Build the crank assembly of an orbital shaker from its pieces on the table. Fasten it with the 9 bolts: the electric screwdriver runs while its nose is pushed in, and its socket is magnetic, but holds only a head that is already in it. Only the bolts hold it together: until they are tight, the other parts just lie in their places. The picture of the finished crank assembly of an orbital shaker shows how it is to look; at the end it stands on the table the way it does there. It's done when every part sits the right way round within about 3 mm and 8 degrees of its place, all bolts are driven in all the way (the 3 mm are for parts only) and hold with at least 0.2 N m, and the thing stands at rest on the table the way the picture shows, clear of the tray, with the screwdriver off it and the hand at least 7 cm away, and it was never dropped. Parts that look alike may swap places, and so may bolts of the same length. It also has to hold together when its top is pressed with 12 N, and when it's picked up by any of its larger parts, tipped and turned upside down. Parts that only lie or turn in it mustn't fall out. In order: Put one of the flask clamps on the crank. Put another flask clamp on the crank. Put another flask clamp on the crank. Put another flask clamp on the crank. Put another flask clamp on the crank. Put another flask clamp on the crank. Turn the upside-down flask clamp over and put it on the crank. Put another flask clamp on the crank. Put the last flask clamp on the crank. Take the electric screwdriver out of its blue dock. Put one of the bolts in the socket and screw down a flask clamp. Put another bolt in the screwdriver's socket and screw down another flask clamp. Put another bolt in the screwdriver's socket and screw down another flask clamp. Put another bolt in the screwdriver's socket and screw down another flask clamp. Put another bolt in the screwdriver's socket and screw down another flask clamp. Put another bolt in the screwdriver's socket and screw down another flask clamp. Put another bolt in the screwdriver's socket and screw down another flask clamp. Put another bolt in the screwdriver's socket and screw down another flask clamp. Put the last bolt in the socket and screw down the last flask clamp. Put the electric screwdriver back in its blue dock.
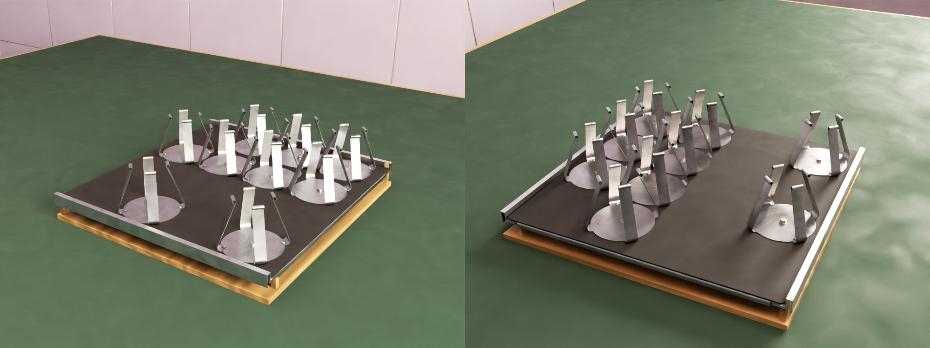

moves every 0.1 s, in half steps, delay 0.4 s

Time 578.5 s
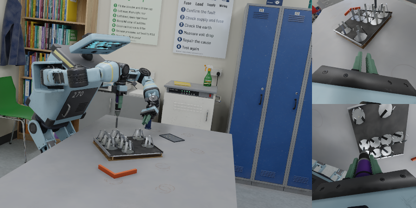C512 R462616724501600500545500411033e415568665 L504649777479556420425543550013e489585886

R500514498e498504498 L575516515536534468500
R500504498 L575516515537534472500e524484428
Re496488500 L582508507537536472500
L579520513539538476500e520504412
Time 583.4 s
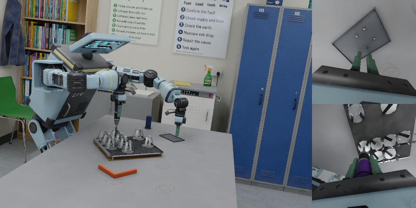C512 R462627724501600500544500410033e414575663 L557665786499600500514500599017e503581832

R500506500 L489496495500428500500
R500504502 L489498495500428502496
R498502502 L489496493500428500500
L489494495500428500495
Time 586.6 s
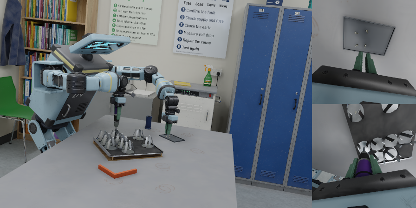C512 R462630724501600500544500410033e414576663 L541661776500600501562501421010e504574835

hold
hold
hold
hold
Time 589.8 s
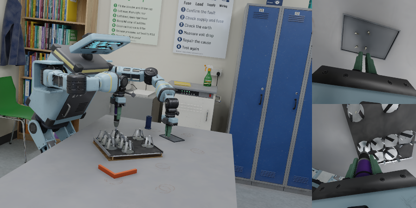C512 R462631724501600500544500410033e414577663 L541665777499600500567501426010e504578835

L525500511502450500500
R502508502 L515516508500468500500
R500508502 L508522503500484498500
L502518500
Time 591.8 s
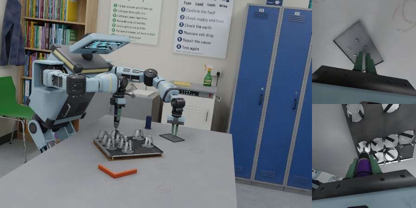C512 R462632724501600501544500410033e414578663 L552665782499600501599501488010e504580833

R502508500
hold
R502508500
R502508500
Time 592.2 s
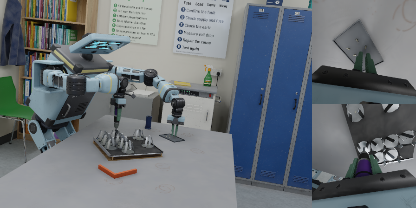C512 R462632724501600501545500410033e414578663 L552665782499600501599501488010e504580833

hold
R500508500
hold
R498510500
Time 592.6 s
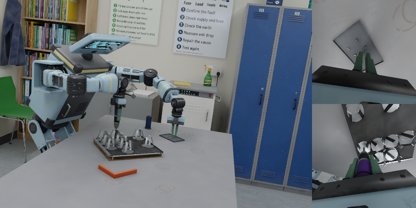C512 R462632724500600500544500410033e414578663 L552665782499600501599501488010e504580833

hold
hold
R500508498
hold
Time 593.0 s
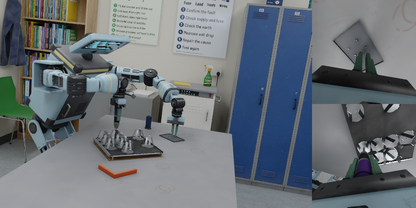C512 R462633724501600500545500410033e414578663 L552665782499600501599501488010e504580833

hold
hold
hold
hold
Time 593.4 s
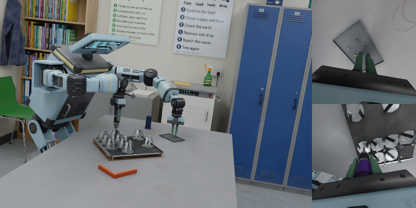C512 R462633724501600500545500410033e414578663 L552665782499600501599501488010e504580833

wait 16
R500502498 L502502502
R500496498 L502506504
R500488498 L501510508500502500500
R500476498 L501514510
R500454498 L501512508500502500500
R498442500 L499510506
R500432500 L500508502
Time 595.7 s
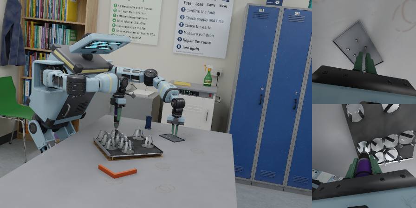C512 R462632724501600501544500410033e414578663 L552665783499600501599501488010e504580834

R500428500 L500508500
R500440502e499462506 L500508500
R500458502 L498506500
R500478502
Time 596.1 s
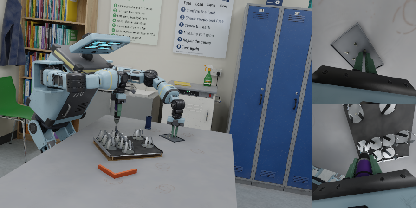C512 R462624723501600500544500410033e414574663 L552668784499600501599501487010e504581834

R500492500
hold
hold
hold
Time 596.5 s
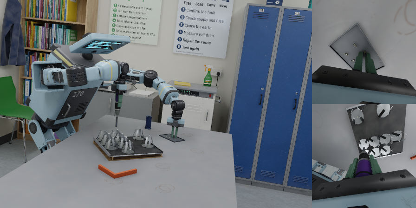C512 R462611724501600500544500410033e414567664 L552669784499600501599501487010e504582834

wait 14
L498504500500502500490
hold
hold
R503496508500504500500 L498500500
R504494521500510500500 L498494500
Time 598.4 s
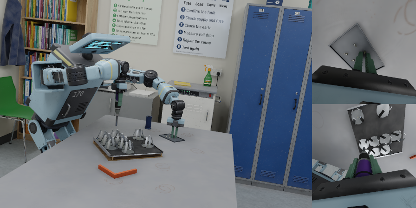C512 R462611724501600500544500410033e414566664 L552669784500600501599501487009e504582834

R507488543500518500500 L496482500
R511484564500528500500 L496470502498502500500
R515478582500536500500 L490466501494512501500
R519474595500542500500 L482470498488522503500
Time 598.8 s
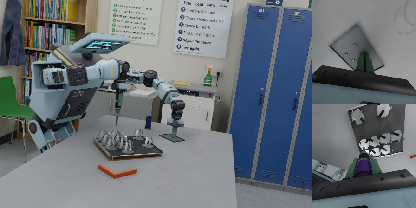C512 R462610725501600500542500409033e414566664 L552669784500600501599501486002e504582834

R522470601500544500500 L469478492482536502500
R523468599500544500500 L459482491476548501500
R520470589500542498500 L451486490472556499500
R513476576500538498500e524468569 L447486490470558497500
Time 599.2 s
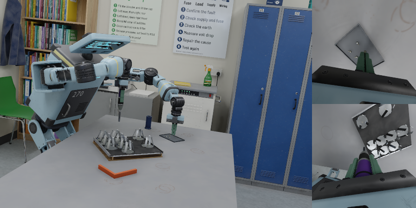C512 R465607739501600500521500402033e422563673 L550663784499600498598501480002e504578837

R509482557500528500500 L447488490469558492500e488504565
R505488541500518500500 L449488492467558490500
R501492522500510500500 L448488494467556486500
L446488494466556484500
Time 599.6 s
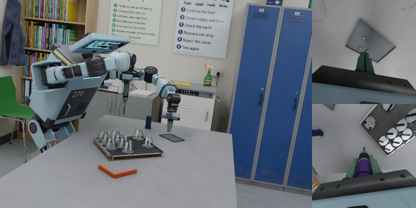C512 R469601760501600500489500401033e432556690 L541659782495598480584493447002e503577850

L444488494466554482500
R500498498 L447488492464552478500
L449488492465550476500
L451488492463548474500
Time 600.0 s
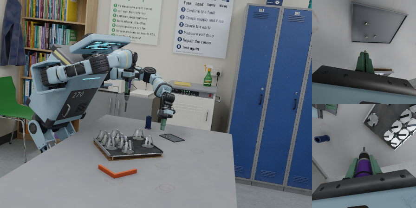C512 R470599768501600500477500403033e435553699 L530657781491591460554471421002e500579864

L451486492463546470500
L451486492462544467500
L448486494462544465500
L448488496462540463500
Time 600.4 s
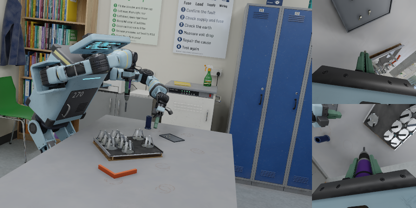C512 R470599767501600500477500403033e435553699 L518654779486580442514443419002e495584875

L446486494460538459500
L449486492460536459500
L449486492461532457500
L451484492459528455500
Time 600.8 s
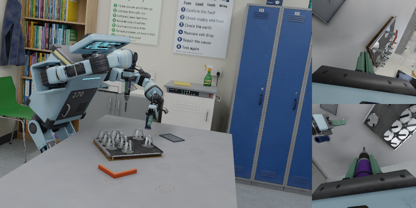C512 R470599767501600500477500403033e435553699 L509651778483567428479426436002e490590884

L450482494459526453500
L450482496459524451500
L448482496457522451500
L446482494457518451500
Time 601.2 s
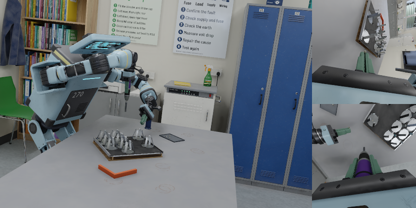C512 R470599767501600500477500403033e435553699 L496648776479547414439425474002e484596891

L448482494458514449500
L448482494458510447500e463546510
L453486490461508453500
L460488483468506460500
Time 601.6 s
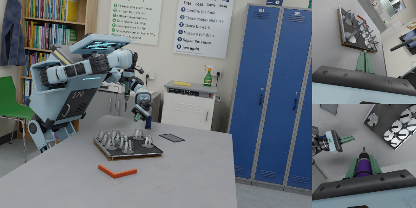C512 R470599767501600500477500403033e435553699 L485644775477526406414449507002e477604896

L469494476477502471500
L477496471486500484500
L485498474493500493500
L490498481
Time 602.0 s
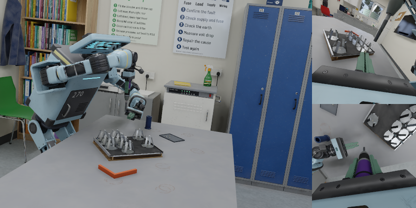C512 R470599767501600500477500403033e435552699 L476640773476508403404483522002e469614898

L495500489
hold
hold
hold
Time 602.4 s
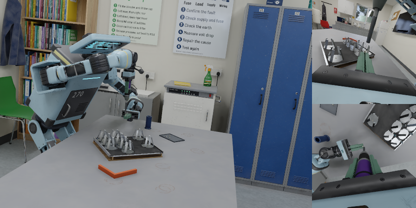C512 R470599767501600500477500403033e435553699 L471639768476499403403500524002e467623895

hold
hold
L498500500500500500509
hold
L500500500
L500500500500502500509
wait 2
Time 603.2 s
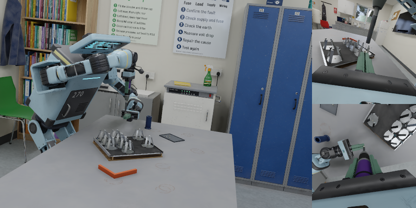C512 R470599767501600500477500403033e435553699 L470639767476499403403500524002e467623894

hold
hold
L500500500500498500509
hold
